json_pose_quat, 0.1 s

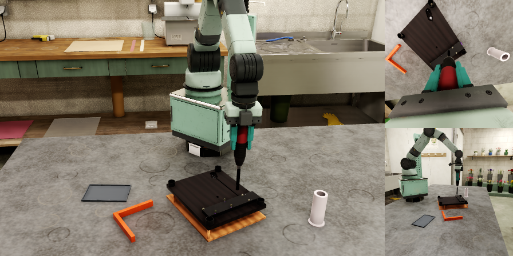R 318 349 243, -1 -2 -100, -69 72 -1, 34. Camera 1141 840 712, -71 -58 -40, -63 78 0
{"arm": {"position": [0.318, 0.349, 0.243], "rotation": [0.010, 0.372, -0.928, 0.007], "gripper": 0.034}}

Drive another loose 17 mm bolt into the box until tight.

{"arm": {"position": [0.350, 0.335, 0.242], "rotation": [0.000, 0.363, -0.932, 0.004], "gripper": 0.001}}
